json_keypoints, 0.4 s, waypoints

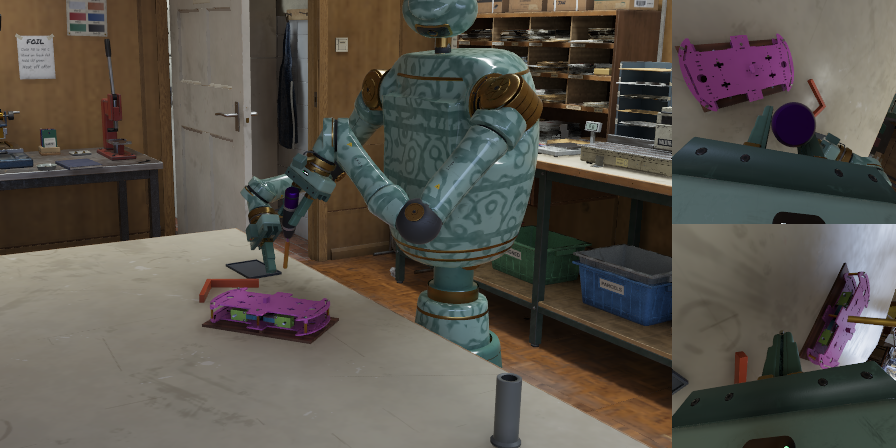R 391 -227 62, 13 63 -77, -1 78 63, 2. L 420 -58 229, 42 -27 -87, 20 -91 37, 31. Base. Camera 1194 1558 626, -47 -85 -23, -88 48 1
{"right": {"points": [376.0, -302.3, 153.7, 391.3, -235.5, 54.6, 391.1, -218.5, 68.4]}, "left": {"points": [369.7, -26.6, 332.9, 425.4, -81.6, 238.4, 415.2, -35.2, 219.3]}, "base": [0.0, 0.0, 0.000]}

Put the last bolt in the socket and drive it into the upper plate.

{"right": {"points": [373.0, -286.2, 147.8, 388.2, -208.9, 56.7, 397.0, -197.2, 70.3]}, "left": {"points": [369.1, -26.5, 333.8, 421.8, -67.4, 233.5, 417.9, -49.3, 226.1]}, "base": [0.0, 0.1, 0.000]}
